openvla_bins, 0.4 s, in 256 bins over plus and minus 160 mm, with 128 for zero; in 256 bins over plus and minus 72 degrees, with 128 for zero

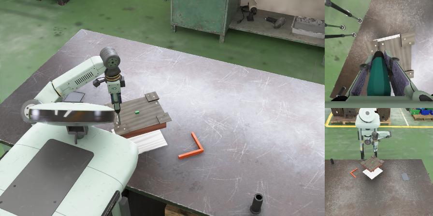R -202 -21 1643, 3 73 69, -14 -68 72, 27. Base. Camera 1448, -1 -73 -69

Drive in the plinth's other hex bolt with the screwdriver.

123 126 133 128 128 128 1 128 128 128
